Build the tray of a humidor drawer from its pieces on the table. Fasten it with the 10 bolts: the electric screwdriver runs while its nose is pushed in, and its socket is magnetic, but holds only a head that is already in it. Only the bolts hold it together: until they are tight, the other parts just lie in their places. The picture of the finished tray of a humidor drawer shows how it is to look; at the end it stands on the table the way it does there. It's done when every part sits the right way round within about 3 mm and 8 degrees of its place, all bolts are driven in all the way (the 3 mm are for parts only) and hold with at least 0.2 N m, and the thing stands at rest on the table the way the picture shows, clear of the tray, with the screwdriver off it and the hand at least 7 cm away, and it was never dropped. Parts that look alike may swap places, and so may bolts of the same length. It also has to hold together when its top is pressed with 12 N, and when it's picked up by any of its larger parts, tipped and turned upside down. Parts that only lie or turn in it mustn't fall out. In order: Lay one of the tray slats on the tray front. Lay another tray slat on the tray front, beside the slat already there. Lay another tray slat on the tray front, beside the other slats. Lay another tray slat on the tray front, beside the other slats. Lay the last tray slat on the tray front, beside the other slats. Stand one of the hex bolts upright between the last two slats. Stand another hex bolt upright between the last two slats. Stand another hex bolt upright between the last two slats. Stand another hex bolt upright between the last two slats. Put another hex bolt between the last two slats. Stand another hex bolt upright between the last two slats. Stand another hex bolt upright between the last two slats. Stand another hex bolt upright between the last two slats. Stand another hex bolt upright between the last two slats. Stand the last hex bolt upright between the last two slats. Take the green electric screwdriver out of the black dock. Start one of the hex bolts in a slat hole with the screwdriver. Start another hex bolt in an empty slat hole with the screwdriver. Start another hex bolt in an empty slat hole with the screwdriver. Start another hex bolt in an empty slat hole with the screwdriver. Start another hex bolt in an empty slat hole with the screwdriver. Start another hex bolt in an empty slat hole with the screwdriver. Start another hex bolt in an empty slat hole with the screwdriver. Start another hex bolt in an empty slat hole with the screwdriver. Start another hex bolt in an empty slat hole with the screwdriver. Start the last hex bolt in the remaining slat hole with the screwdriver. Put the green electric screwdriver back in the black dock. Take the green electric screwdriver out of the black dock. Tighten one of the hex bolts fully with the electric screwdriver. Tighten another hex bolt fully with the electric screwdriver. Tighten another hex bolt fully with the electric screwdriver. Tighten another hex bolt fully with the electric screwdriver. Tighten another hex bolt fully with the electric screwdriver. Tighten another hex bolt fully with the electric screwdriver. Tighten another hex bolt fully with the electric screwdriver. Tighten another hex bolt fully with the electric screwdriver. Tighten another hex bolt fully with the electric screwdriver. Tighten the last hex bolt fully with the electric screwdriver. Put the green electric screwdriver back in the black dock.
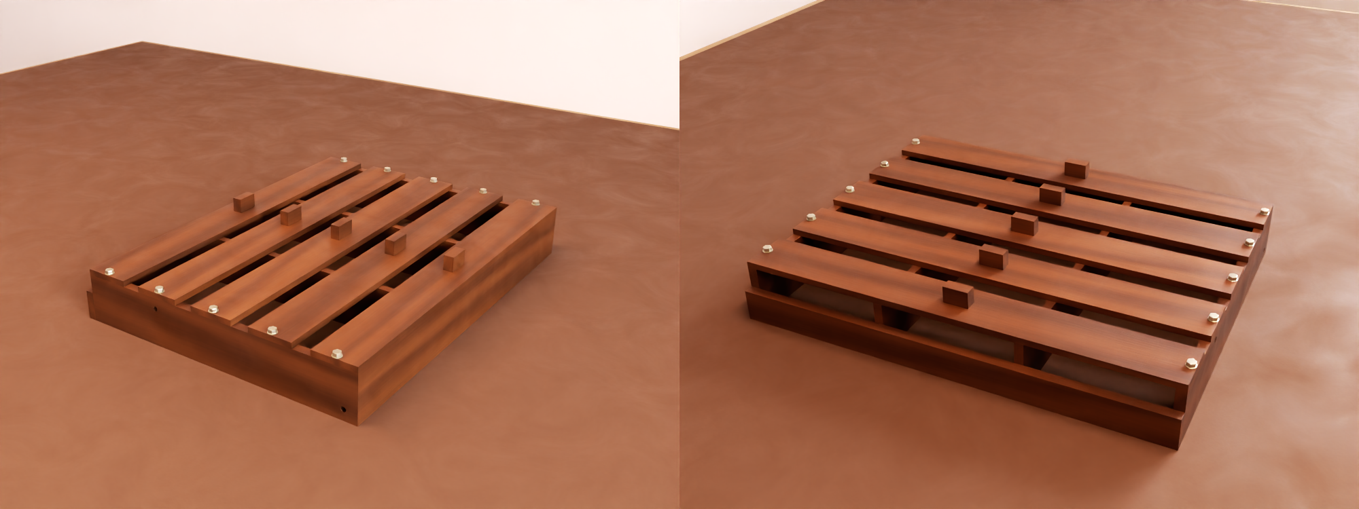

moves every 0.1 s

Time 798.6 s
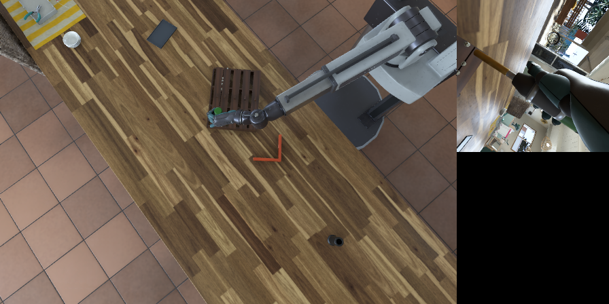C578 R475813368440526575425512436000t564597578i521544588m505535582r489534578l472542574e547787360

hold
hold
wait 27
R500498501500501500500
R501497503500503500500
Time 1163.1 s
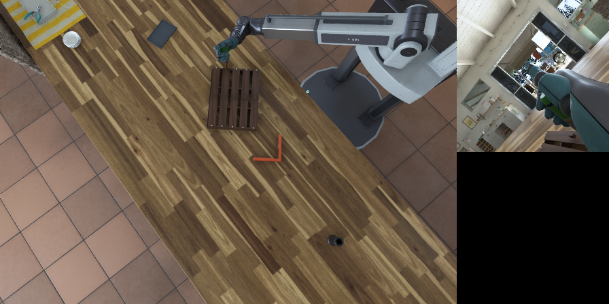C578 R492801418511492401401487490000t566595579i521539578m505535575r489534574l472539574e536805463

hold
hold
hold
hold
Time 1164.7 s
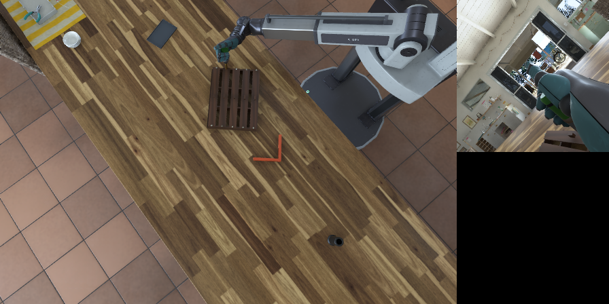C578 R492802418511492401401487490000t566595579i521539578m505535575r489534574l472539574e536805463

hold
Rl500499497
hold
hold
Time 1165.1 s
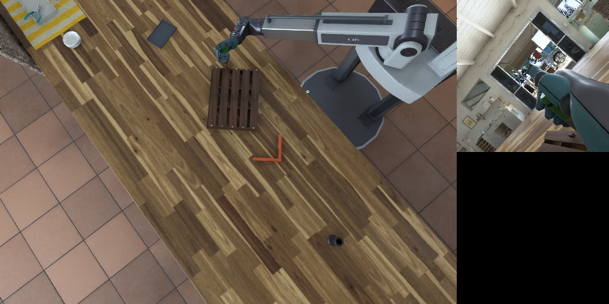C578 R492802418511492401401487490000t566595579i522538578m505534575r489534574l472539574e536805463

hold
hold
hold
hold
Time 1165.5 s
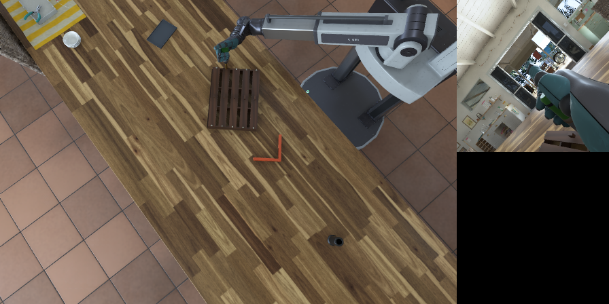C578 R492802418511492401401487490000t566595579i522538578m505534575r489534574l472539574e536805463

R499502500
R500500501
R500498502
R498498502499500499500
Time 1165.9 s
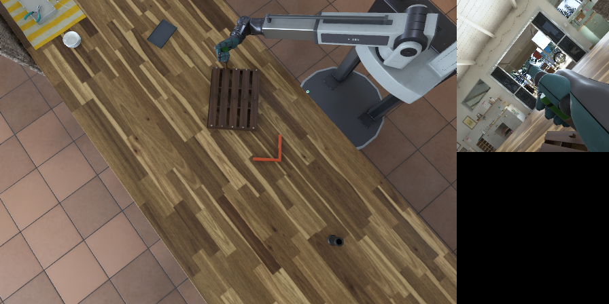C578 R492801419511491401401487490000t566595579i522538578m505534575r489534574l472539574e536805464

R494499503498500496500
R489499504497500493500
R484499506496500491500
R481500507495500488500
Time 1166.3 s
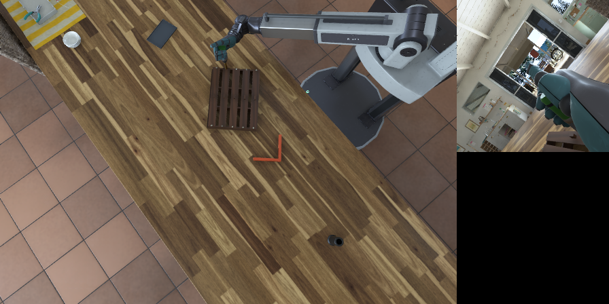C578 R488800421511486402401495490000t566595579i522538578m505534575r489534574l472539574e533805465

R479501507495500486500
R479502507495501486500
R479503507495501486500
R480504507495500487500
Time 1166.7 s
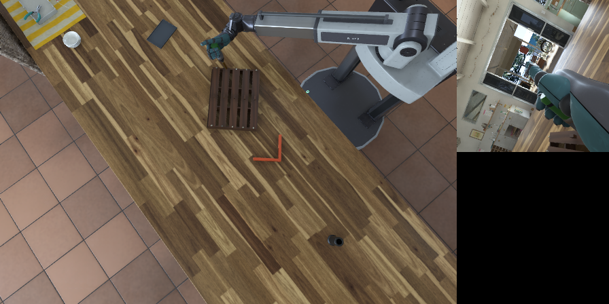C578 R479801424506476403402515490000t566595579i522538578m505534575r489534574l472539574e527805468

R483504506496500489500
R487503504497501492500
R492499502499501495500
R496494500
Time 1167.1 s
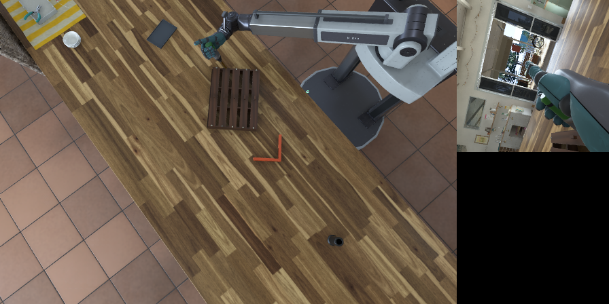C578 R473802427503471404404526489000t566595579i522538578m505534575r489534574l472539574e522805469

R498490499
R499488498501501502500
R501489496503502506500
R504492493505504509500
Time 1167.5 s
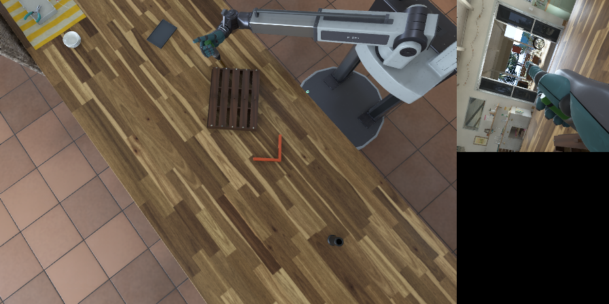C578 R473798426503472404403523491000t566595579i522538578m505534575r489534574l472539574e522802469

R506494491507505511500
R507494491507506513500
R507494490507506514500
R507496490508506514500
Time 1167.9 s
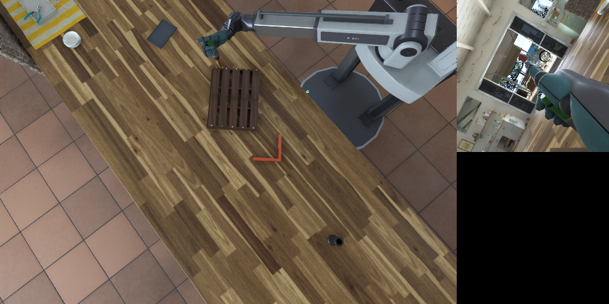C578 R475796423499482402400505500000t566595579i522538578m505534575r489534574l472539574e527800464

R506498491508505513500
R505500492506505512500
R503504494504503508500
R502508497502502504500
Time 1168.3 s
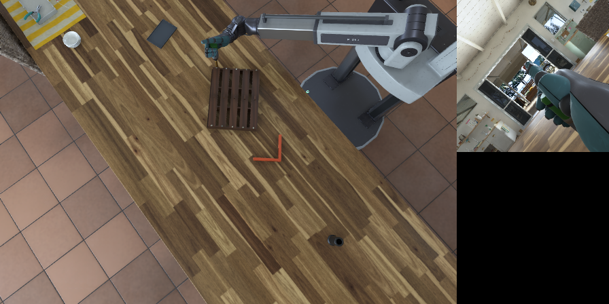C578 R478796420494490401401487507000t566595579i522538578m505534575r489534574l472539574e530801461

R500508498
R500504499501500500500
R500501499
hold
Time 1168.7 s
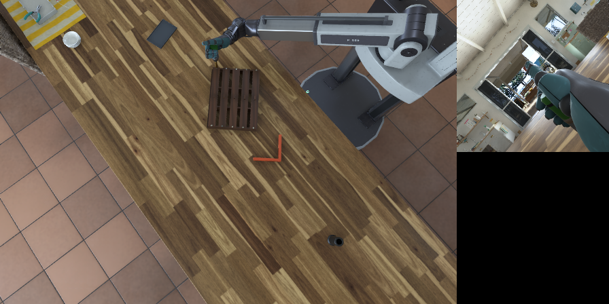C578 R478799420494490401401486507000t566595579i522538578m505534575r489534574l472539574e531803461

hold
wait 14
R499501499
R498502499
R499503498
